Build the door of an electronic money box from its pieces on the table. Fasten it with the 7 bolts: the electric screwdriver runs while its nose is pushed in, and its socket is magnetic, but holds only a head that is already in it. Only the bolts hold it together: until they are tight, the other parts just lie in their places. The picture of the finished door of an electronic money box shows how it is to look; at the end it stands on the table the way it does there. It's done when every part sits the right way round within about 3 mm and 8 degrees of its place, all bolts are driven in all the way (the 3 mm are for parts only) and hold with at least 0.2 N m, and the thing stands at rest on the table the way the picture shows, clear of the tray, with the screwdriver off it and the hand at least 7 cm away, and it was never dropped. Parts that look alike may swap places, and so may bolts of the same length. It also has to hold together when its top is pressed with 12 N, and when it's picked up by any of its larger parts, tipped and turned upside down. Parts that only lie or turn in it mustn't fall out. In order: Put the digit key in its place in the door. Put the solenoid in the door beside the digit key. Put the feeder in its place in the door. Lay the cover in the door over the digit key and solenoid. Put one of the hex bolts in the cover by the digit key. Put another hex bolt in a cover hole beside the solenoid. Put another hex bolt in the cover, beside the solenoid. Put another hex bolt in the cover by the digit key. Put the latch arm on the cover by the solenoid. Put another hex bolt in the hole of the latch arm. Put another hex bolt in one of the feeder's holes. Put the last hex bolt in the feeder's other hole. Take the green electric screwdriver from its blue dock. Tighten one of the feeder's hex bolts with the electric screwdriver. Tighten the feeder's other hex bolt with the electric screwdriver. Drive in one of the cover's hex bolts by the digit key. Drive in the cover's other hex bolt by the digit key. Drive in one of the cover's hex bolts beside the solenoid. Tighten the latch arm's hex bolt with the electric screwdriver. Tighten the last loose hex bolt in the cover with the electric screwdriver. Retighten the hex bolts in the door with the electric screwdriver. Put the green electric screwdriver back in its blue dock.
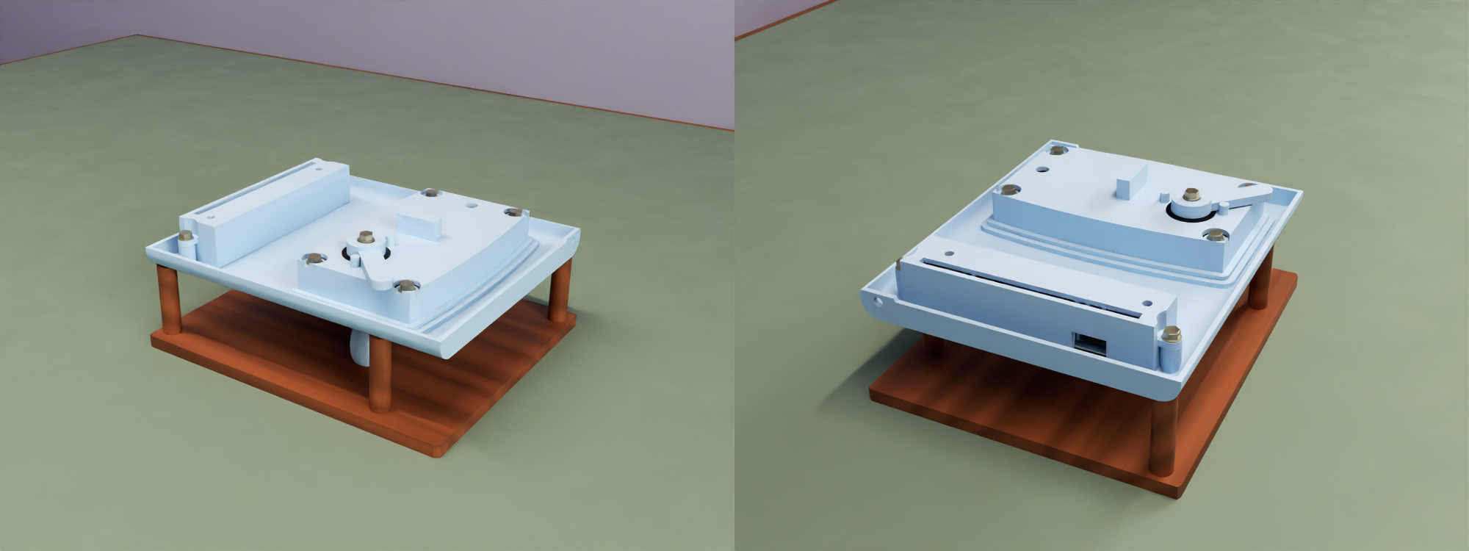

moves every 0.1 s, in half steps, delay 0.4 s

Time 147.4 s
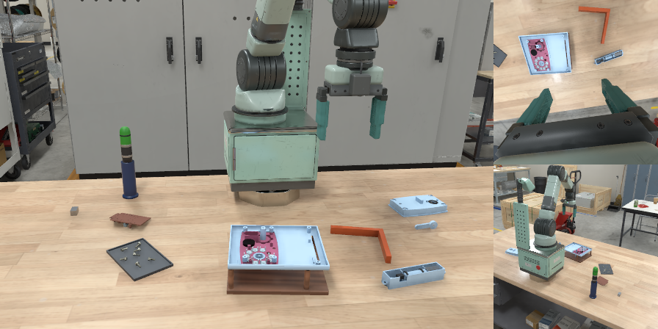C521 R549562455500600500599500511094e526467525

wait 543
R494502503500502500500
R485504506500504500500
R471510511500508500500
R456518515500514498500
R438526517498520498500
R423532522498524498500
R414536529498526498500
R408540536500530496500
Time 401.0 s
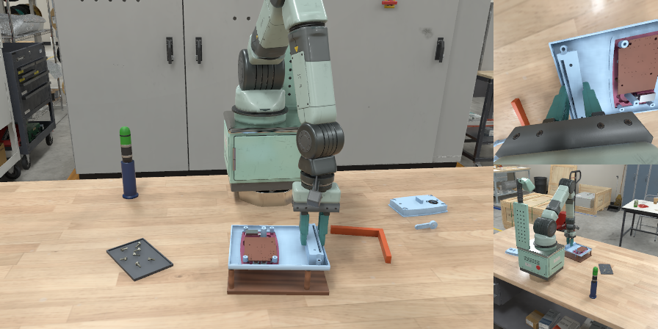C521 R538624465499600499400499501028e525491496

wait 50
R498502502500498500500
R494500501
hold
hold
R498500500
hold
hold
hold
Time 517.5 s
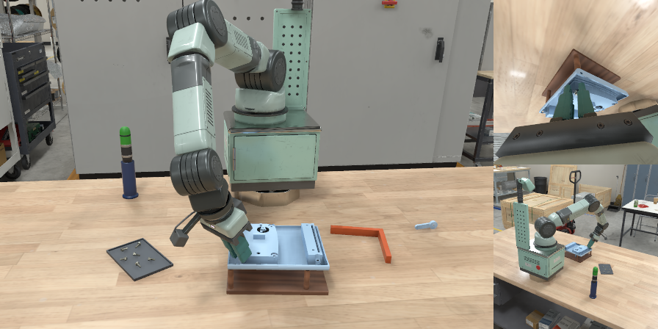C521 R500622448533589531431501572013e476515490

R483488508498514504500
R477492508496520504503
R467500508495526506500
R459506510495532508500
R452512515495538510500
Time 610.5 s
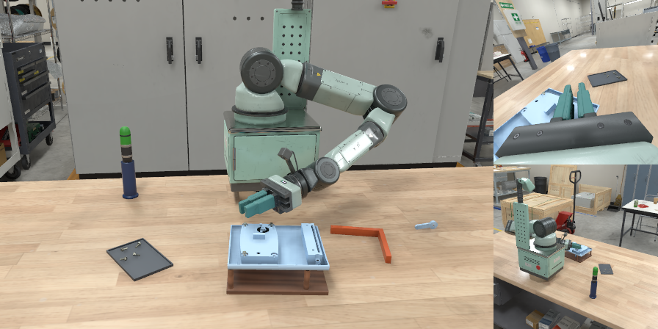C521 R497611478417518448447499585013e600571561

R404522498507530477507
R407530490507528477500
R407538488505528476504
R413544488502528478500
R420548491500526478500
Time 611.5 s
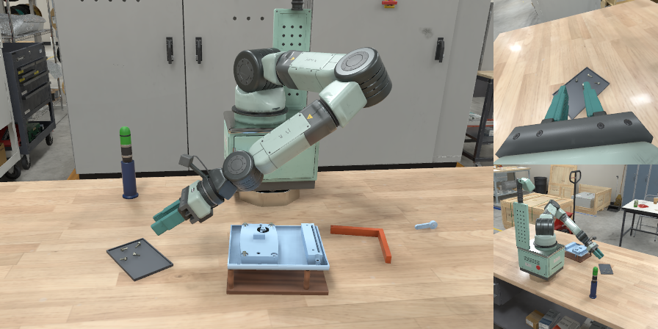C521 R449621474418557497496500600031e560538491

R484514496499504494500
hold
R498500500500500500497
hold
hold
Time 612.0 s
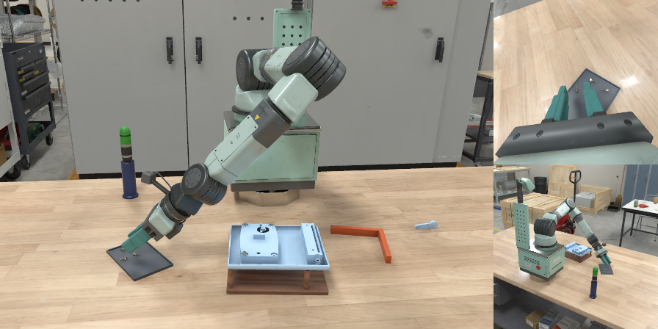C521 R435631472426566508511499599032e534533480

hold
hold
hold
hold
hold
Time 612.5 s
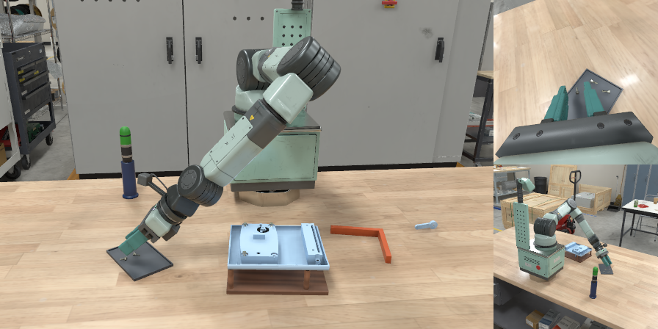C521 R434632472426567509511499599032e532533480

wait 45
R500502500500500500503
R498504500
R498506500500500500493
R496510502
R496512502500498500486
R496510502
R496510502500498500495
R494510501
R494510501500500500496
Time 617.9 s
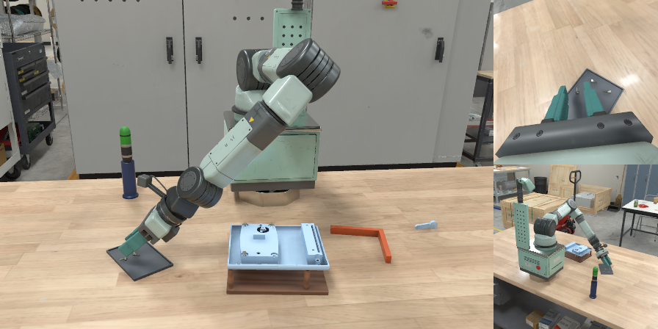C521 R434633472426567509511499599025e532535479

R496510500
R498512500
R498512500
R498512500
R498510500
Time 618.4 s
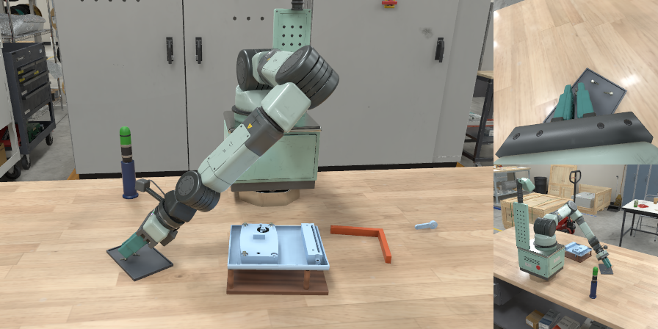C521 R432636473426567508510499599012e532538479

R500506500
R500504500
R500504500
R500500500
hold
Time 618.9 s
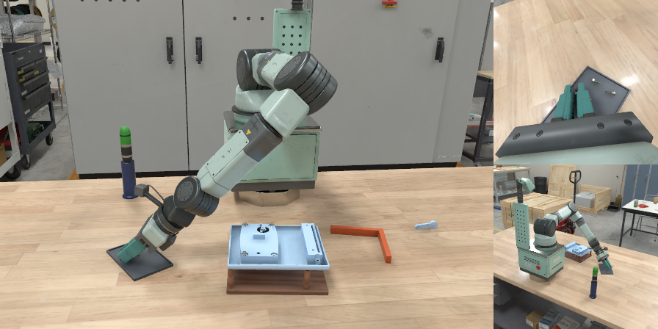C521 R432639472426567508510499599012e531541479

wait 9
R500500500500500500496
hold
R500500500500498500496
R500500500500498500497
hold
hold
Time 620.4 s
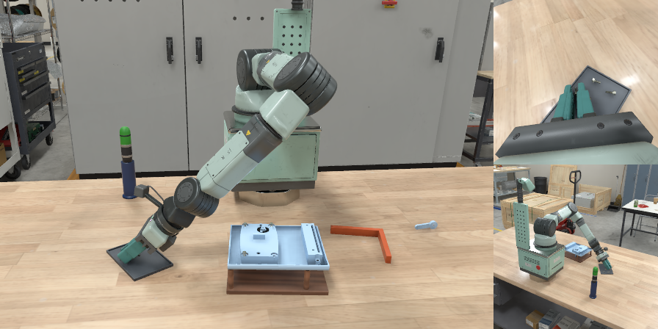C521 R432639472426567508510499599012e531541478

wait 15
R502494500
R502488500
R506478499498496496500
R510470497499492494500
R519460490499488490500
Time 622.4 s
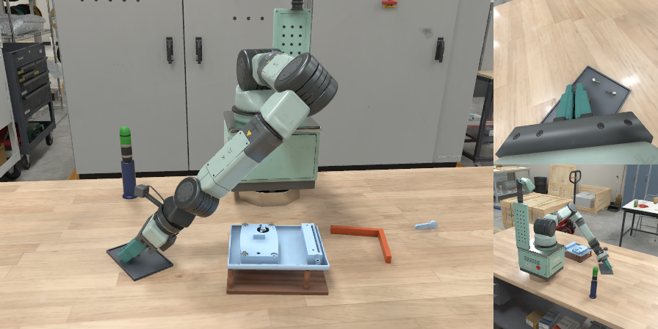C521 R432639472426567507509499600007e531541479

R526456485499482488500
R536454482502476482500
R542456482502472480500
R548458481502470478500
R553460480502468478500
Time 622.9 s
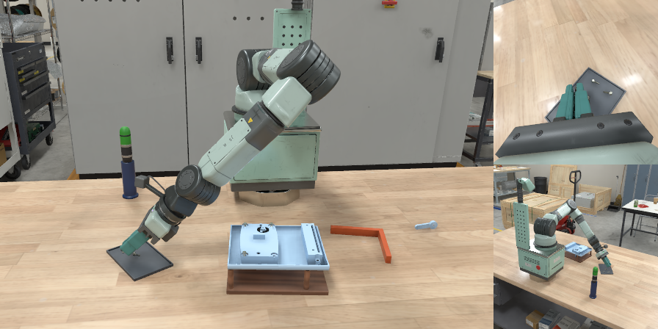C521 R434633472429570503505500600007e532533480

R552460482504468478500
R552464484507468477500
R552470484509468477500
R554476482510468479500
R556482482510468479500
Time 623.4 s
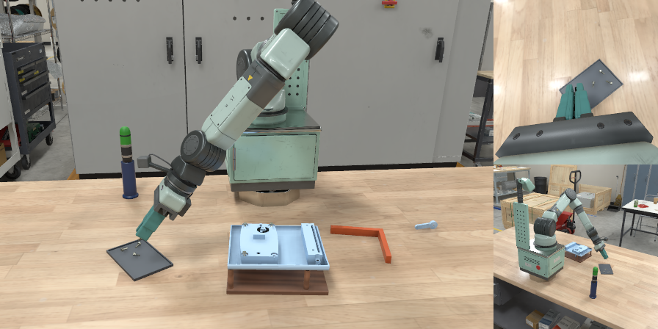C521 R446621467443581488479500598007e530511486

R554482482510468479500
R552484484512468481500
R552486482512468481500
R554490484514468481500
R552492484516468482500
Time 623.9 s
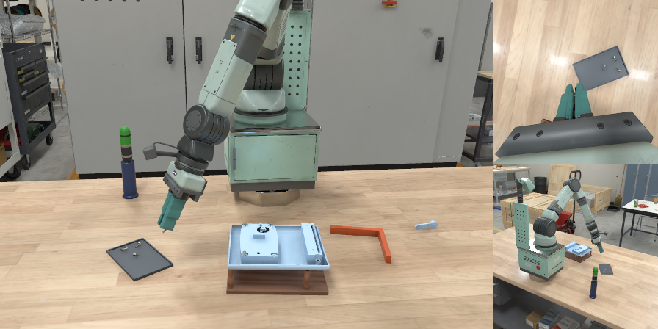C521 R460614462464591481452499588007e512489497

R552494486516468482500
R552498488516470482500
R552502488518470484500
R550506487520468486500
R550506487519468488500
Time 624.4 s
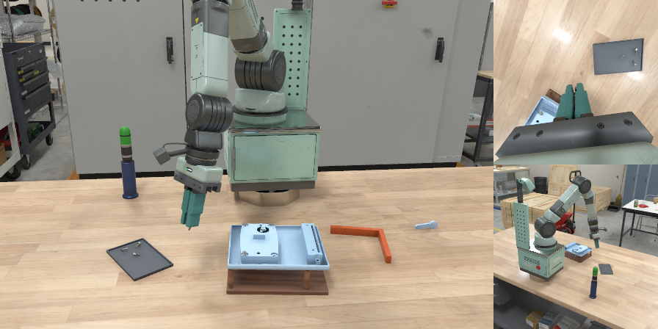C521 R473610458484598485429499570007e483483509

R547504489519468490500
R547504489521468490500
R547504489521468490500
R547504489521468492500
R549504489521468494500
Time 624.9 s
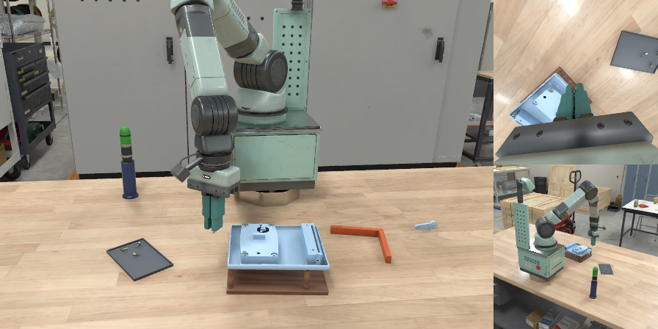C521 R486610454499600499412500548007e471491507

R547506491523468496500
R545508491523468496500
R543508493522468498500
R545508491522468500500
R547508491522468500500
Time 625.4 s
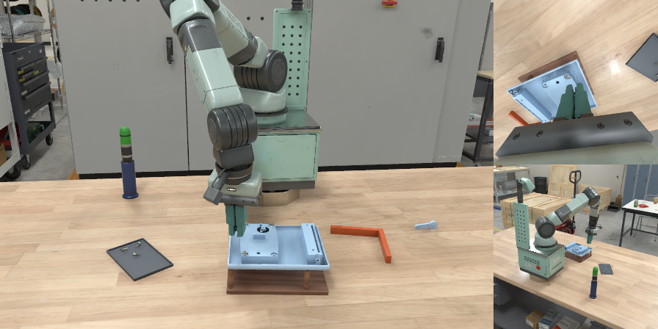C521 R498611452504598518402500521007e471502499

R543508491520472502500
R535506492518476502500
R529504493516478504500
R517504496510486503500
R510504497506492503500
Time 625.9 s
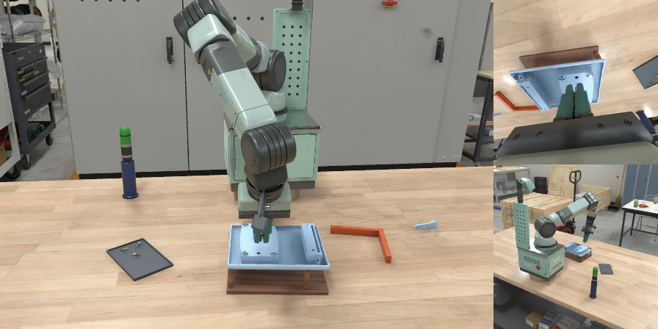C521 R510613449497593538400500492007e481514488

R504502498502496500500
hold
hold
hold
hold
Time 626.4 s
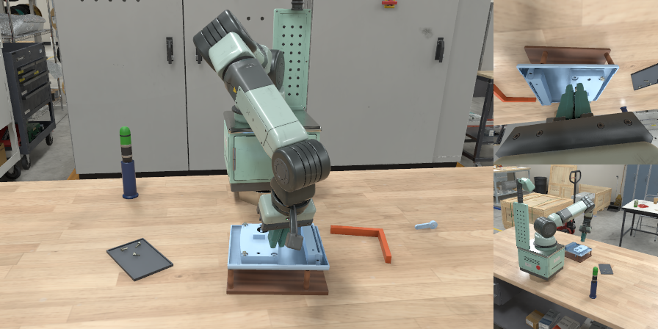C521 R517614448489588547403500476007e491522482

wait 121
R500504498
R500512498
R498520498
R496524500
R498518500
R500512502
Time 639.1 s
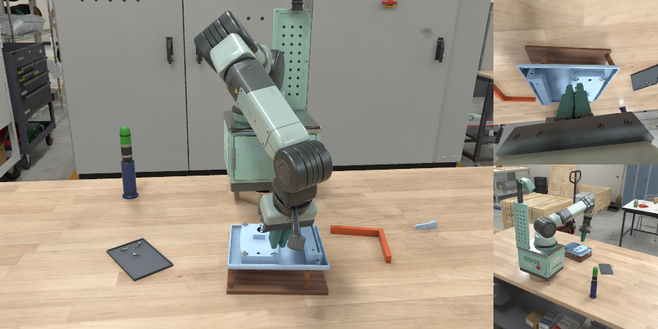C521 R517615448488588547403500475007e491522482

R500506500
hold
hold
hold
hold
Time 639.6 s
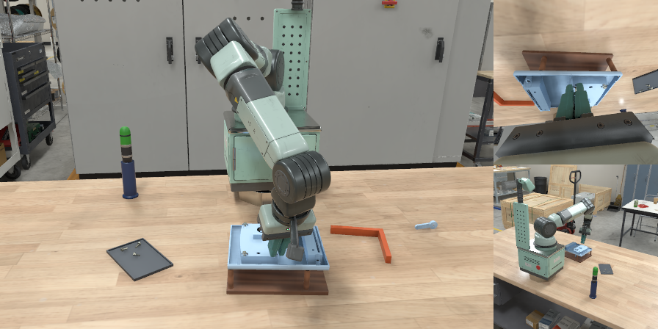C521 R517619448488588547403500475007e491525481

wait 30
R500504500
R500508500
R500510500
R500510500
R500510500
R500510500
hold
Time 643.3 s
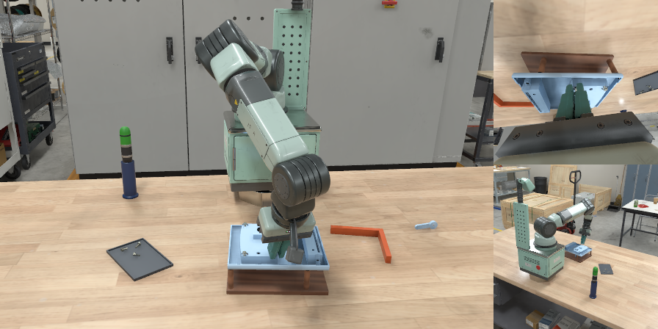C521 R516621448488588547403500475007e491526481

hold
hold
hold
hold
hold
